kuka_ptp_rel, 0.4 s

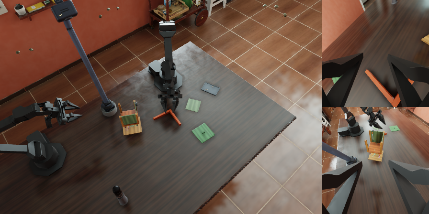R joints 74 -44 121 2 52 -3, 136 -195 323, 20 75 -63, 97 -25 1, 50. L joints 37 -21 150 -38 -6 10, 332 250 125, 62 -54 -57, -78 -51 -36, 47. Camera 941 -272 1317, -46 34 -82, 63 77 -3

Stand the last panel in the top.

R: GRIP(50.5)
L: PTP_REL {A1 -3.35, A2 0.76, A3 -1.44, A4 10.14, A5 11.48, A6 -1.93}
L: GRIP(43.5)
